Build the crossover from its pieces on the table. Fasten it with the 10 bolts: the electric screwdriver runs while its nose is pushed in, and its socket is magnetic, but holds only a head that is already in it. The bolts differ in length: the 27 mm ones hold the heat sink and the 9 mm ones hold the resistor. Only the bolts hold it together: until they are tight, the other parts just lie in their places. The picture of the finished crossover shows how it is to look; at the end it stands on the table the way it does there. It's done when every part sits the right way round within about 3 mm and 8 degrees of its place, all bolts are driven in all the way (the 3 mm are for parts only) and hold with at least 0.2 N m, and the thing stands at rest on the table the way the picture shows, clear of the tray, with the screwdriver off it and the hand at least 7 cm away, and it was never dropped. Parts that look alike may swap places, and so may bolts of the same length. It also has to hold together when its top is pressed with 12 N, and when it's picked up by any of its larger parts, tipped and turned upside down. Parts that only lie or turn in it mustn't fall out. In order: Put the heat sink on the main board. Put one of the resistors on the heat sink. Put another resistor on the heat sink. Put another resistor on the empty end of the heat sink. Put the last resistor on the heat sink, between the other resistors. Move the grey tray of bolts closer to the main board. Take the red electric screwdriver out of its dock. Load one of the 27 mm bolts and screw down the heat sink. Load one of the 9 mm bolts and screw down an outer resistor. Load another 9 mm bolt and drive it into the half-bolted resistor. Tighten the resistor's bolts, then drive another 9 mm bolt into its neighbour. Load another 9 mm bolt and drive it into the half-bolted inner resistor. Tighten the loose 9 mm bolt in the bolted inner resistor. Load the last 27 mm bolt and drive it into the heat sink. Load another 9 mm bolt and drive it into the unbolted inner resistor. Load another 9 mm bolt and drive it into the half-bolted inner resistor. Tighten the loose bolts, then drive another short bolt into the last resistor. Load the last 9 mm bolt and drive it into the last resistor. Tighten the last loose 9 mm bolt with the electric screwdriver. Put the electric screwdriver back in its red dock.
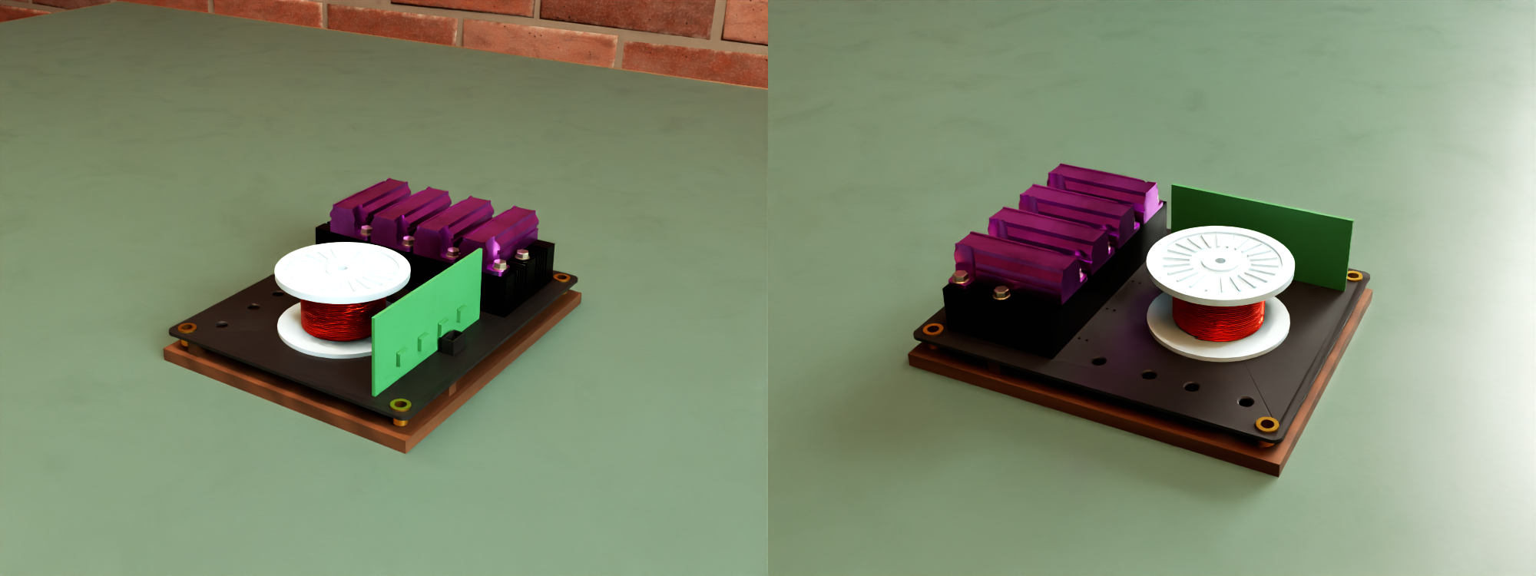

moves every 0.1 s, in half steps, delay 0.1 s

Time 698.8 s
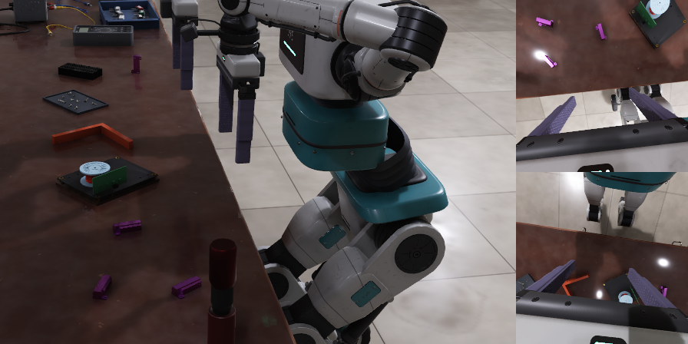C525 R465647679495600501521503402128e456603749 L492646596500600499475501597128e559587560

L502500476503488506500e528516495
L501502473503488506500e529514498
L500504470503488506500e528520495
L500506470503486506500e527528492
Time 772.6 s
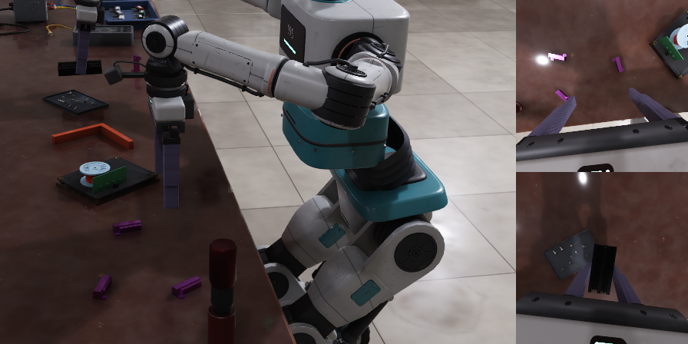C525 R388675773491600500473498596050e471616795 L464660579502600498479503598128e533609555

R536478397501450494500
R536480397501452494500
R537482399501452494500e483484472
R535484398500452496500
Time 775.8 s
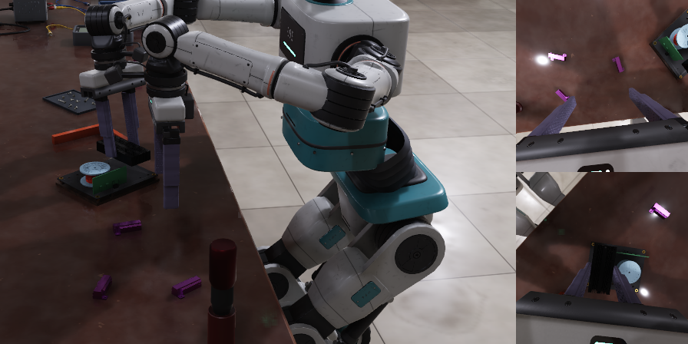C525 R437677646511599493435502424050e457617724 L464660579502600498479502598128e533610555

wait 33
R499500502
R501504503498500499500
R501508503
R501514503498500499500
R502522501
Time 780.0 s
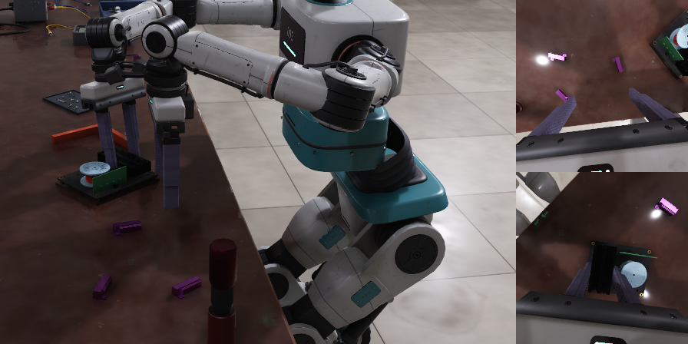C525 R437684647511599492435501424050e456622726 L464660579502600498479502598128e533610555

R500510500
hold
R500502500
hold
hold
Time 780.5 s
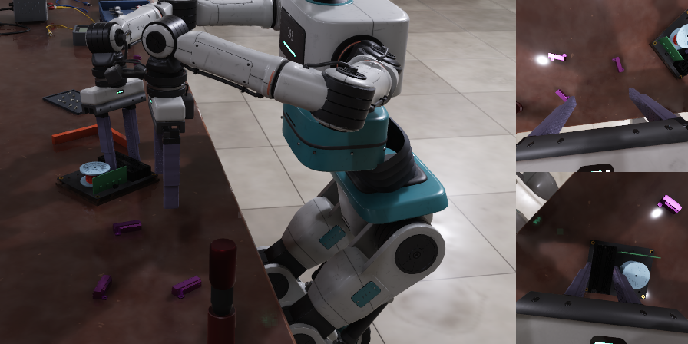C525 R437686647511599492435501424050e456622726 L464660579502600498479502598128e533610555

hold
hold
R499500502
R500500500
hold
R502502501
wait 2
R500504500
hold
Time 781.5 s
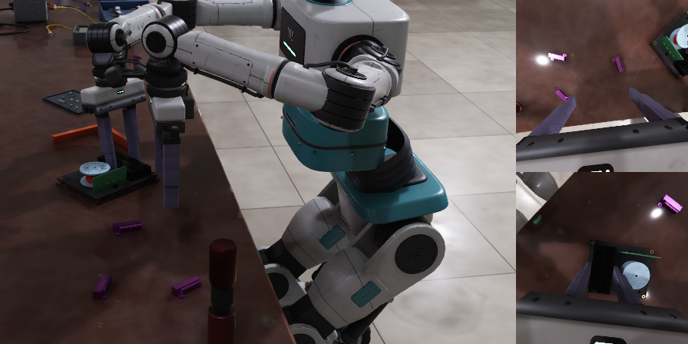C525 R437686647511599492435501424050e456622726 L464660579502600498479502598128e533610555

hold
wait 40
R500504500498500499514
R500504500498500499508
hold
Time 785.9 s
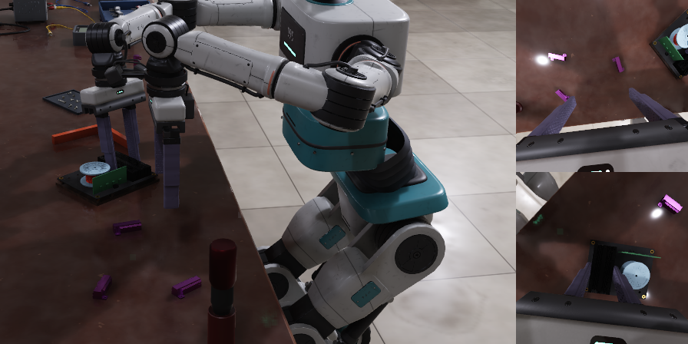C525 R437686647511599492435501424050e456622726 L464660579502600498479502598128e533610555

hold
hold
hold
hold
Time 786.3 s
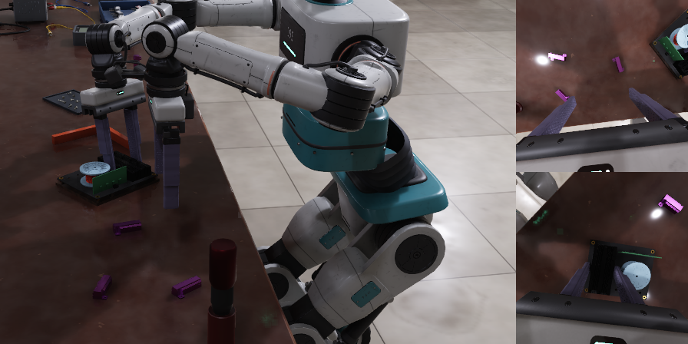C525 R437686647512599491435501424058e456623726 L464660579502600498479502598128e533610555

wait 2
R500496500
R500490500
R497478501
R496466503
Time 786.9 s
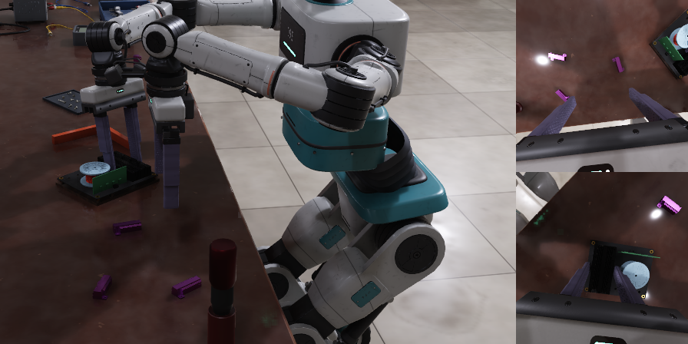C525 R437685647512599491435501424058e456622726 L464660579502600498479502598128e533610555

R498460504
R498460504
R498466504
R499476502
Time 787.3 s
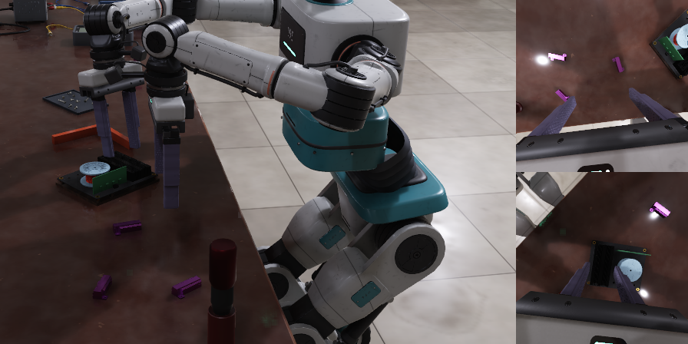C525 R437675648512599491435501424058e456617726 L464660579502600498479502598128e533610555

R500486500
hold
hold
hold
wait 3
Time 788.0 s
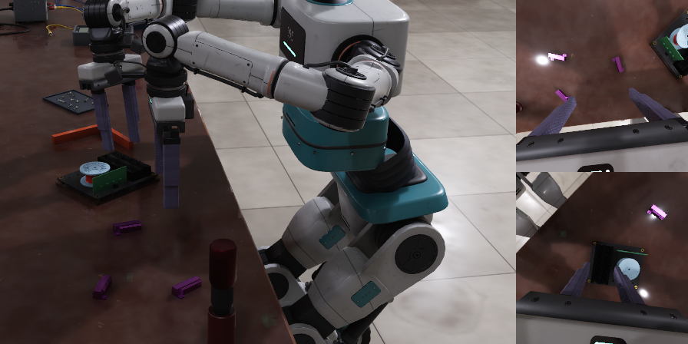C525 R437674648512599491435501424058e456616726 L464660579502600498479502598128e533610555

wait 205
R500500504 L496502503501500498460
R499500513 L488506509501498498460
R500498530502502501500 L474510518500496500460e476488510
R502494547502504501500 L460514526499490502460
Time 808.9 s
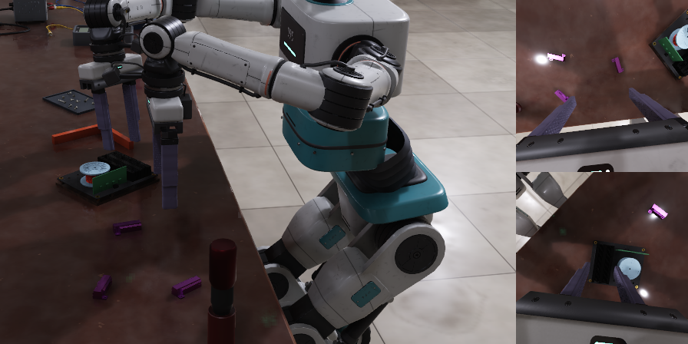C525 R437674649511599491435501424058e456616727 L463661580503600498479502598118e532610555

R500490566503508499500 L443520537499484502460
R499490581504514500500 L428530543500478500460
R500490591506518501500 L435540539500478500460
R502488597506520501500 L456550526500482500471
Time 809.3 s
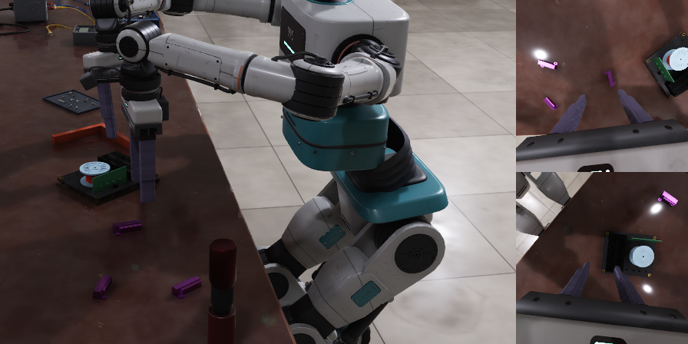C525 R436672663510599493430502429058e454615742 L451665587503600498468503595067e520608561

R502488599507524499500e509484587 L477548513501490503500
R504488600509526500500 L491536504501496503500
R505486603508526502500 L498520499
R503484602508528502500
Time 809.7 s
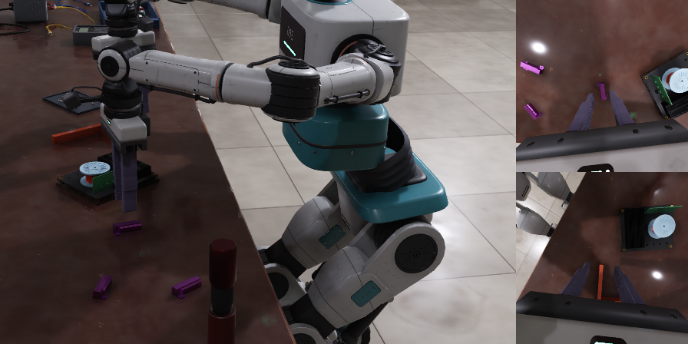C525 R437669687507600496417503445058e457612767 L444676591503600499459502591038e514612563

R501484601508528502500
R501484601510528503500
R500486603508526502500
R499490602508524502500
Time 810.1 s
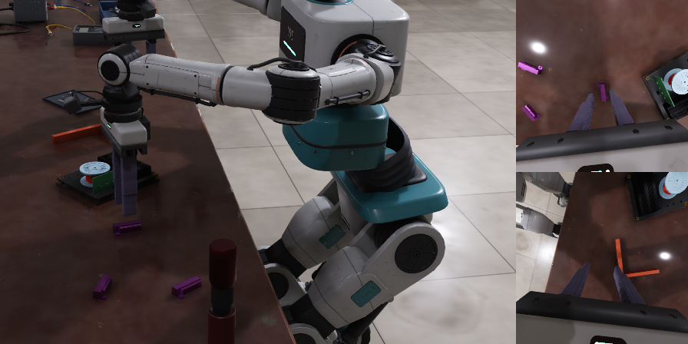C525 R436666707503600500408503462058e463611780 L444676591503600499459502591038e514612563

R499490598505522503500
R501488594505520503500
R502488588504514502500
R502492572504510502500e539498542
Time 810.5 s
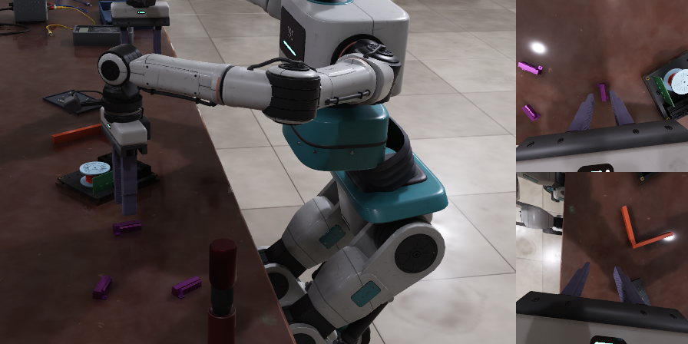C525 R436664731501600503402502480058e475613798 L444676591503600499459502591038e514612563

R502494554
R500494534503502499500
R499498518501502498500
hold
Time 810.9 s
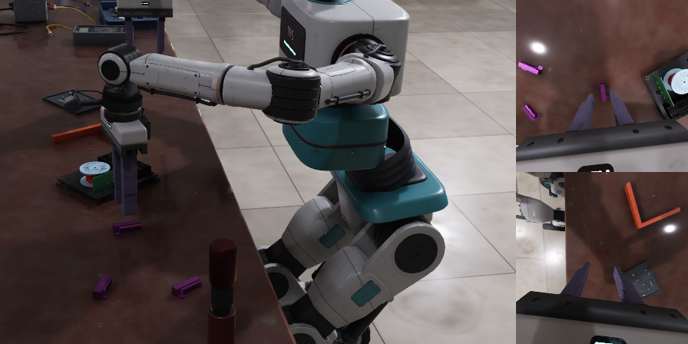C525 R436662742501600505401502484058e479613803 L444676591503600499459502591038e514612563

hold
R500500500
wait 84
L500504500
L502508501
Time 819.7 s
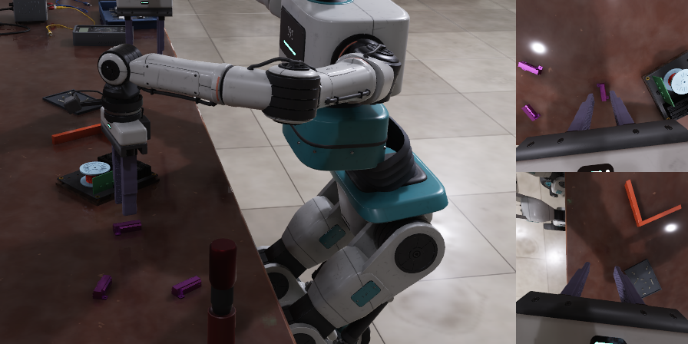C525 R436662742501600505401502484058e479613803 L444676591503600499459502591038e514612563

L502516501
L499522502
L499530502
L498534504
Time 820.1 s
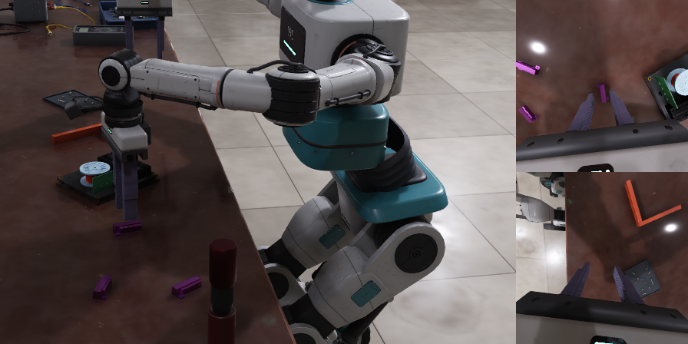C525 R436662742501600505401502484058e479613803 L445679591503600499459502591038e514613563

L501530503
L501524503
L500514500
L500508500
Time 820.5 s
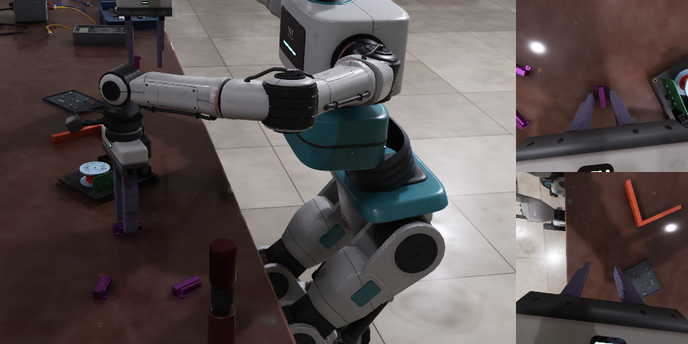C525 R436662742501600505401502484058e479613803 L444686592503600499459502591038e513615563

L500506500
hold
hold
L500498500500500500469
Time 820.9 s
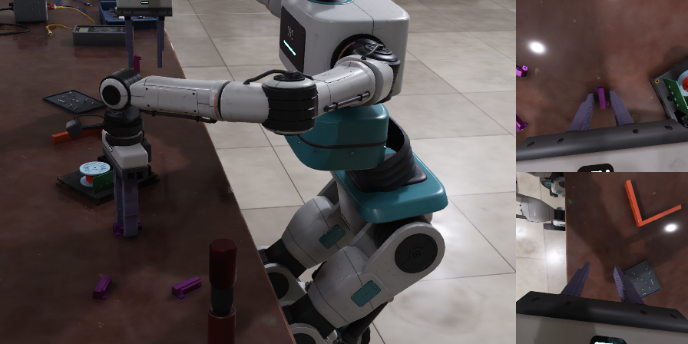C525 R436662742501600505401502484058e479613803 L444687591503600499459502591038e513616563

hold
hold
hold
hold
hold
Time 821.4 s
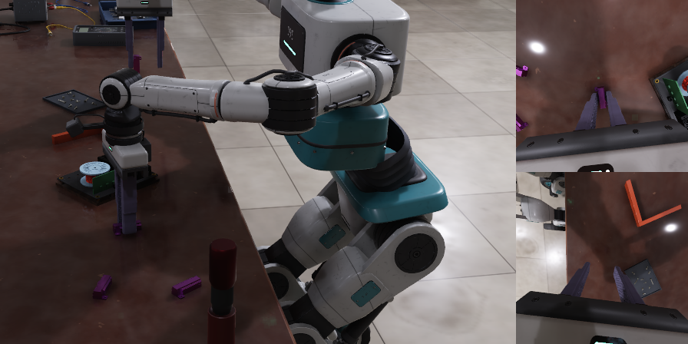C525 R436662742501600505401502484058e479613803 L445687591503600499459502591015e513616563

hold
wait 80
L500498500
L500490500
L500476500
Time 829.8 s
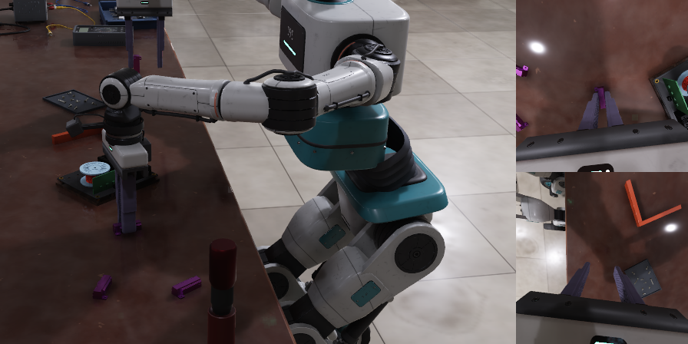C525 R436662742501600505401502484058e479613803 L445687591503600499459502591015e513616563

L499456502500498500500
L499442511500496500500
L498434538500490500500e487466516
L498436561498486499500
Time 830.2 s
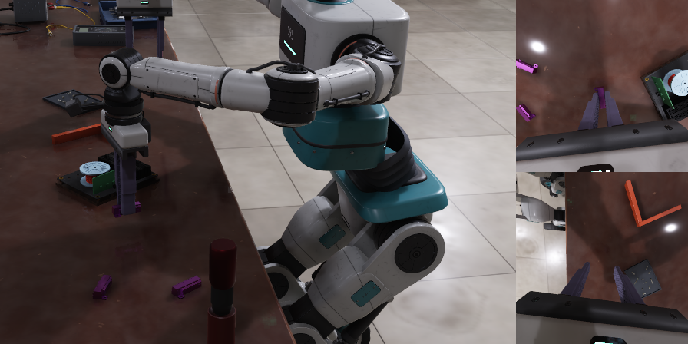C525 R436662742501600505401502484058e479613803 L444676594503600499457502590015e513613563

L499446577499482497500
L496458587501480498500
L495468593502480501500
L497476597502480501500
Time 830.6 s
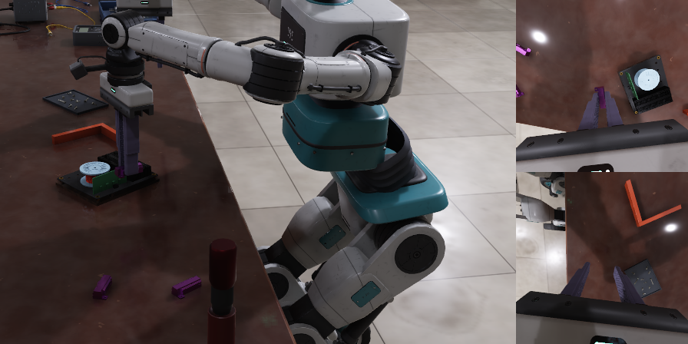C525 R436662742501600505401502484058e479613803 L443665611503600499445503583015e507606570

L496484598500478500500e461476547
L496494598500478500500
L495510596502478501500
L496528582503482499500
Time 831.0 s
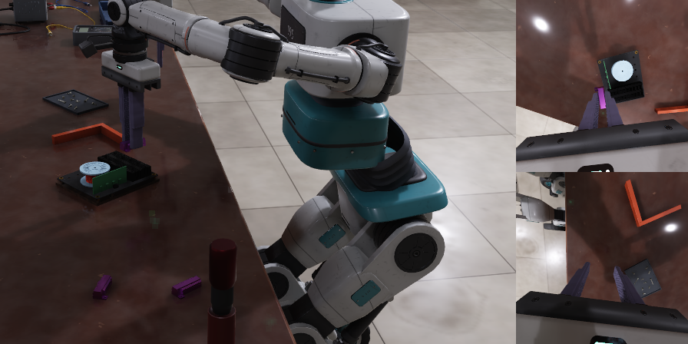C525 R436662742501600505401502484058e479612803 L443662633503600499431503573015e498601580

L496544548503488499500
L498552520502494501500
L500540504
L502524501
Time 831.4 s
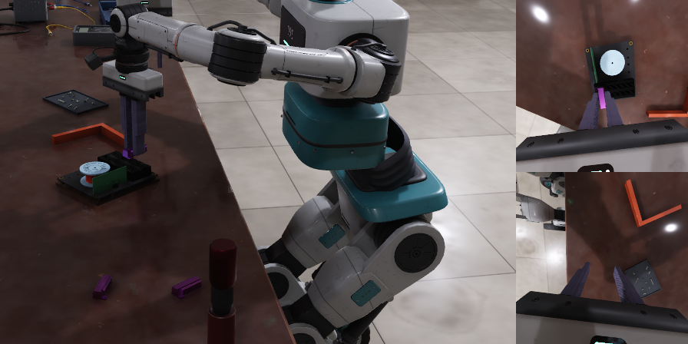C525 R436662742501600505401502484058e479613803 L442672643504600500426502567015e492604587

hold
L501504498
hold
hold
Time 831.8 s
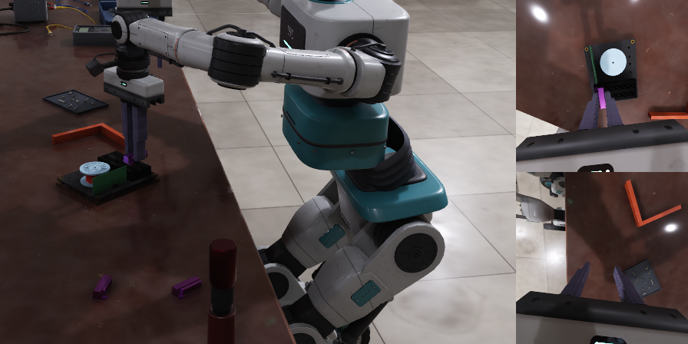C525 R436662742501600505401502484058e479613803 L442674643503600501426502567015e492606586

hold
L500498500500498500500
hold
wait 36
L498504499
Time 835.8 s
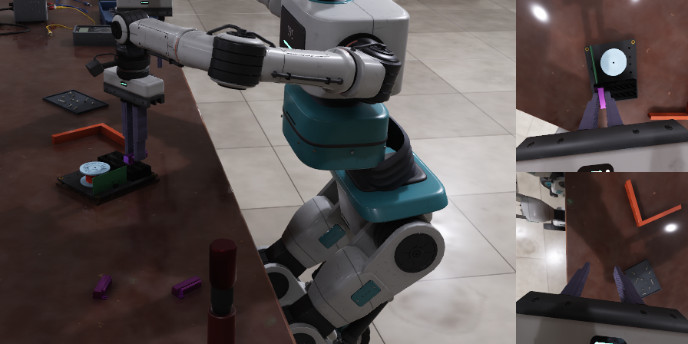C525 R436662742501600505401502484058e479613803 L442674643503600501425502566015e492606586

L498510499
L500514500
L503516499
L501512498
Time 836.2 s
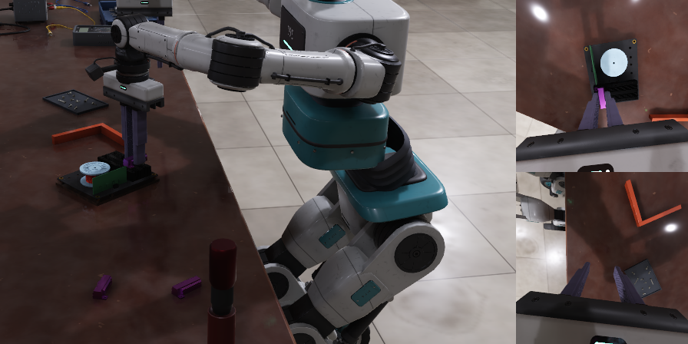C525 R436662742501600505401502484058e479613803 L442676643503600501425502567015e492607586

hold
L497502501
hold
L500502500
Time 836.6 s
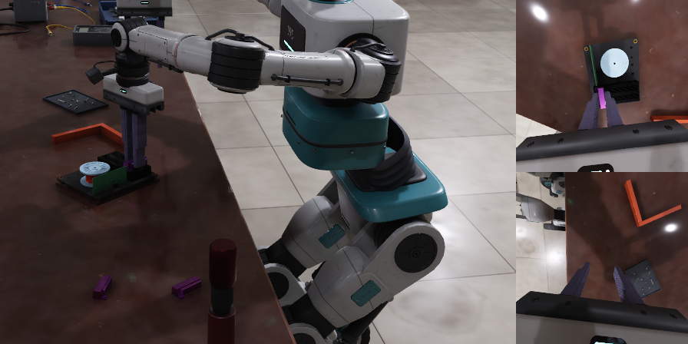C525 R436662742501600505401502484058e479613803 L442678642503600501425502566015e492608586

L503502499e502492501
hold
L499500502
L500500500
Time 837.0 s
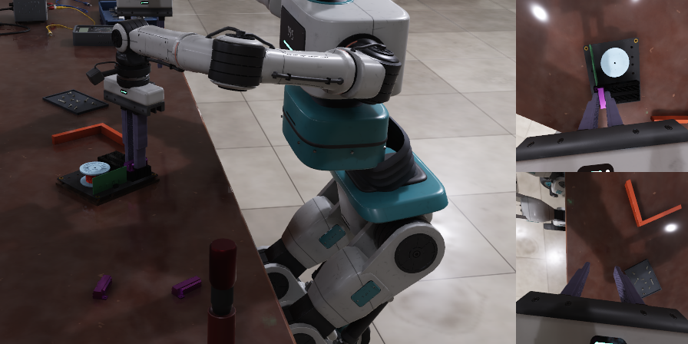C525 R436662742501600505401502484058e479613803 L442678642504600501425502567015e492607586

L501500498
hold
L500500500
hold
L499502502
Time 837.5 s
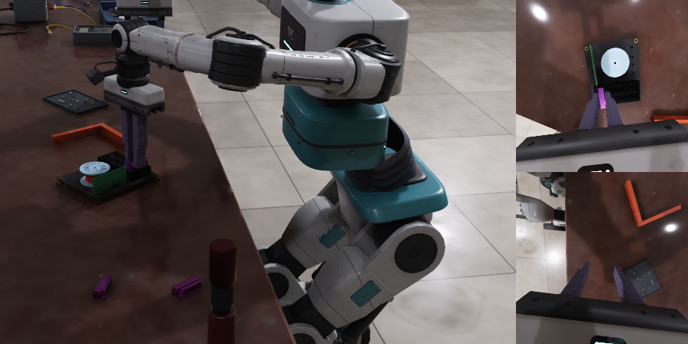C525 R436662742501600505401502484058e479613803 L442678642503600501425502566015e492607586

hold
hold
L500500500
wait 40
L500500500500500500515
L500500500500500500508
hold
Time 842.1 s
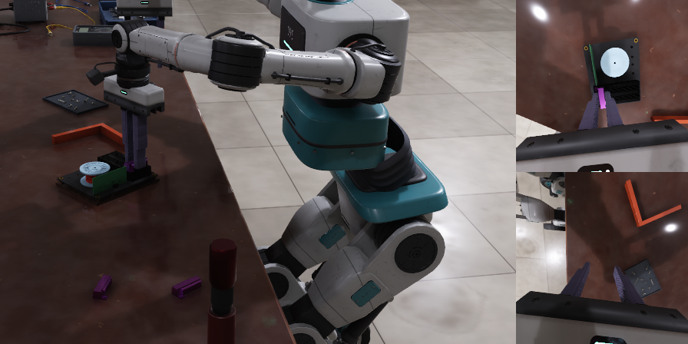C525 R436662742501600505401502484058e479613803 L442678642503600501425502566015e492607586

hold
hold
hold
hold
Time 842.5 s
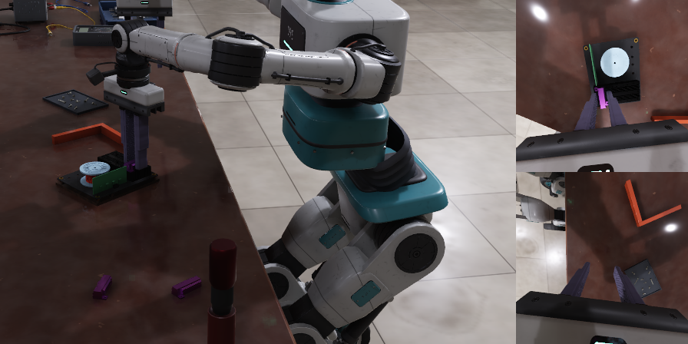C525 R436662742501600505401502484058e479613803 L442678642503600501425502566023e492607586

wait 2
L500494500
L500484500
L500470500
L500462500
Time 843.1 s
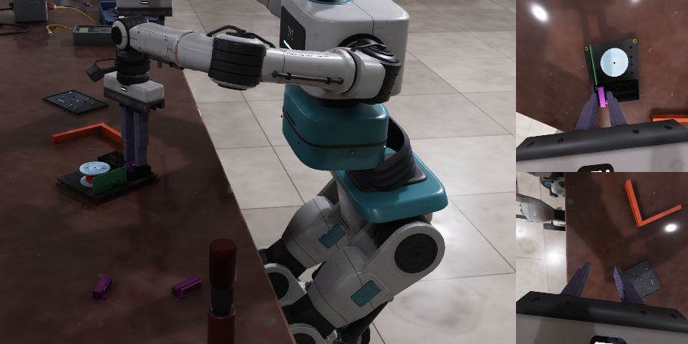C525 R436662742501600505401502484058e479613803 L442675643503600501425502567023e492605586

L497460501
L497462501
L500472500
L502484501
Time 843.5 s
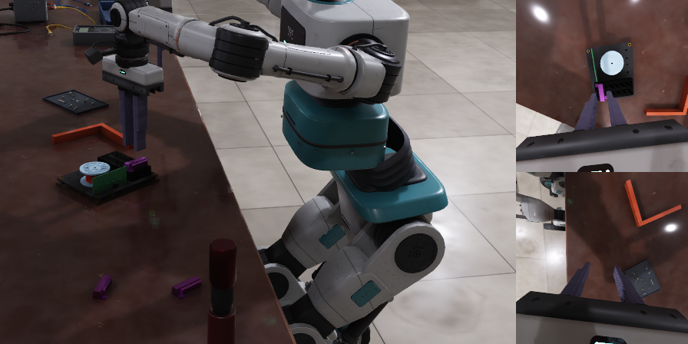C525 R436662742501600505401502484058e479613803 L442667643503600501425502567023e493602587

L500494500
L500498500
hold
L500500500
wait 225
R500502504502500501480 L502496501503502499540
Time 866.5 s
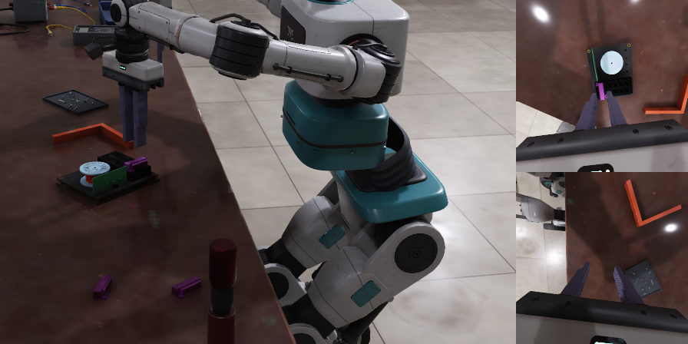C525 R436662742501600505401502484058e479613803 L442666643503600501425502566023e493602587

R497504514 L507490504509502500540
R493510530504500500500 L511482509519504499540
R488516551512502500500 L512472516535508499540
R481520572520502502500 L513466523548510499522
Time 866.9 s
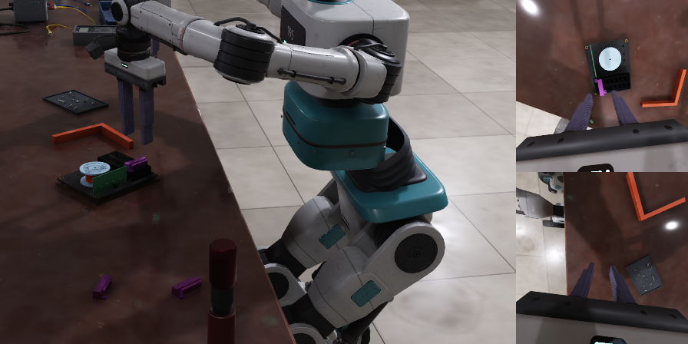C525 R435664747501600508401502484038e480613804 L444663644504599512427495568057e495603584

R474520588530502503500 L518464526562512500500
R471520603541504504500 L519460528570514502500
R471520610547504505500e497498496 L516456525573514504500e551564444
R472520613550504505500e497490496 L516454525574512507500
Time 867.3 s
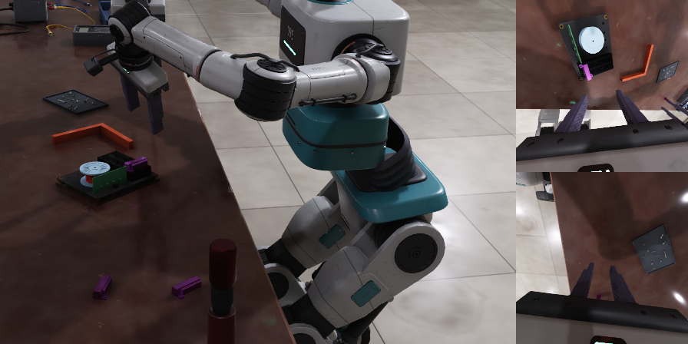C525 R429669768499595532401503487038e481615805 L447654648506583556434461565068e504613571

R471516614553504507500e495486493 L517452523574510507500
R472516613553504507500e493488492 L516452520569508508500
R476520610552502506500 L516456516558506507500
R480526599545502506500 L516460513545506506500
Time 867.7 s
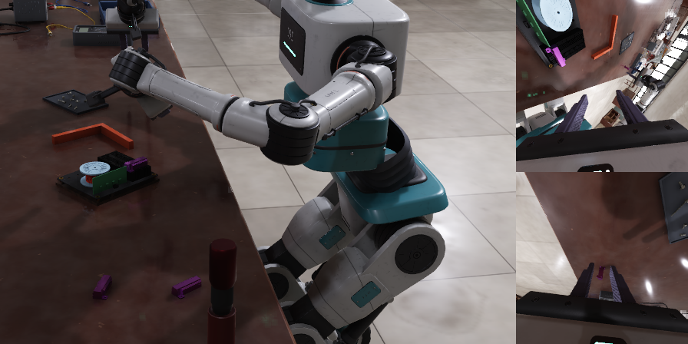C525 R423674797498572569400504493038e480613804 L451643652507539592442427536068e516631561

R485532576531502506500 L512470511530504503500
R489530553516500504500 L508480507515500501500
R496522532 L504492502506500501500
R499512518502498501500
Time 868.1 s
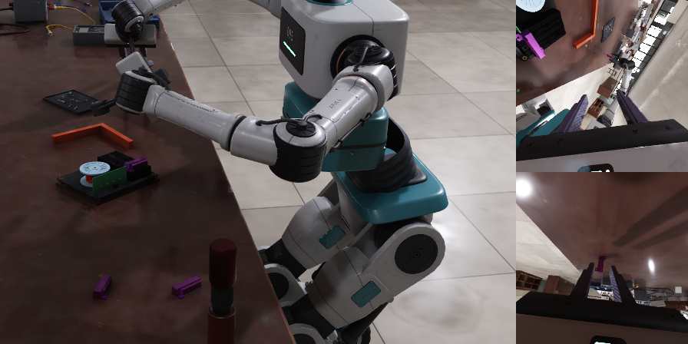C525 R420680810497561579400502494038e480616804 L453639654507526596445421526068e518634561

R501506507 L500502500
R500502500500500500500
R500500500
hold
hold
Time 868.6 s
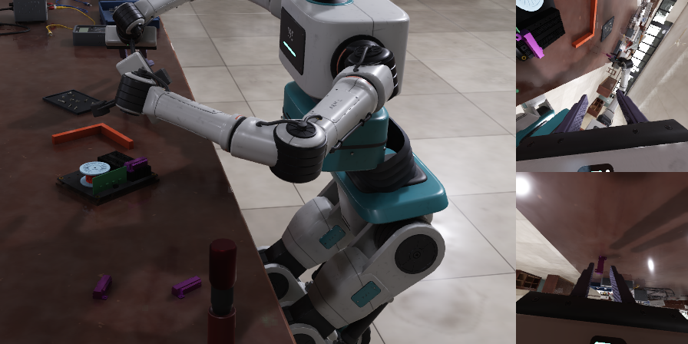C525 R420681811496561579400502494038e481617805 L453639653508526596445421526068e518635561

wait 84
R499504502500504500500
R499508506500508500500
R499514513500510500500
R500520521500512500500
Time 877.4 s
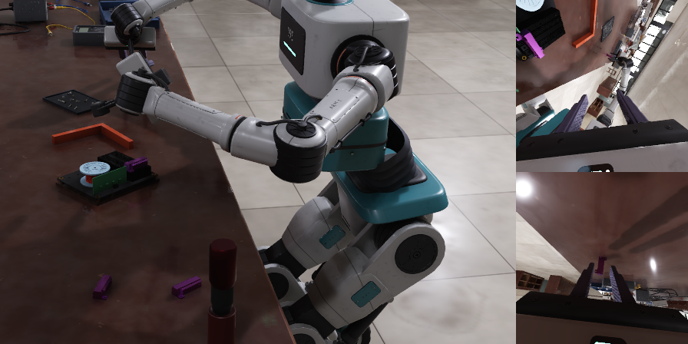C525 R420682812499561580400502497038e480617804 L453639653508526596445421526068e518635561

R501526523500512500500
R501524523500508500500
R501518519
R502512513
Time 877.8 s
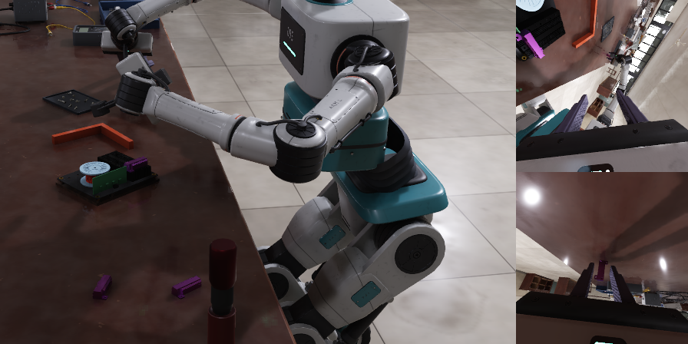C525 R420687817505561579400503505038e479619803 L453639653508526596445421526068e518635561

hold
hold
R500500500500500500469
hold
hold
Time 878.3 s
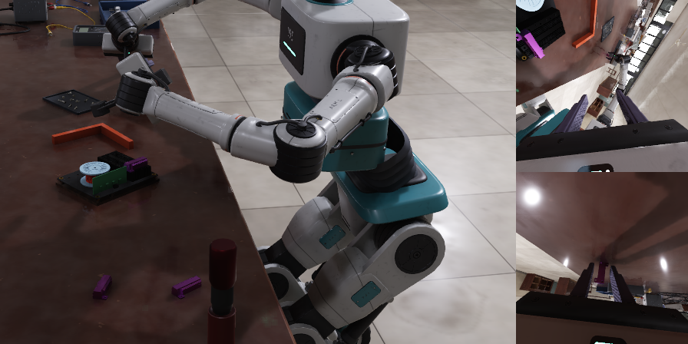C525 R421689818506561579400503505038e479620804 L453639653508526596445421526068e518635561

hold
hold
hold
hold
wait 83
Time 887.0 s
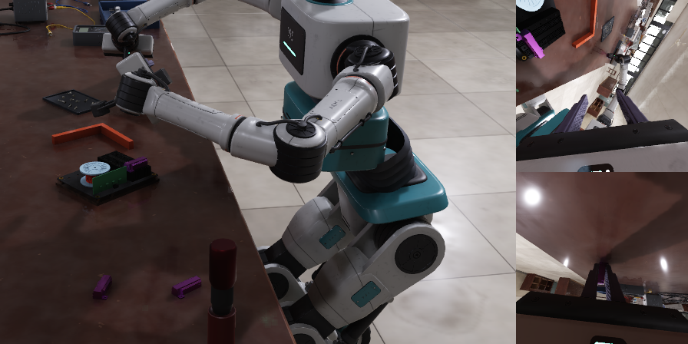C525 R421689818506561579400503505015e479620804 L453639653508526596445421526068e518635561

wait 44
R498498499
R500490500
R501478498499502502500
R504462493494508506500
R507450483488518509500e504476502
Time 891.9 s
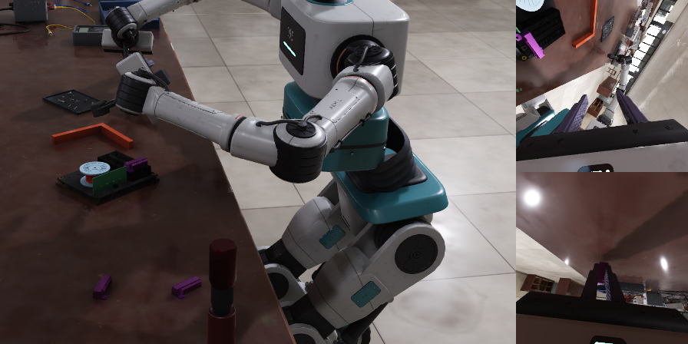C525 R421685818506561579400501506015e480619804 L453639653508526596445421526068e518635561

R512452461480538516500
R517464436472556521500
R523476421471564520500e484474480
R525480413472568519500e485462478
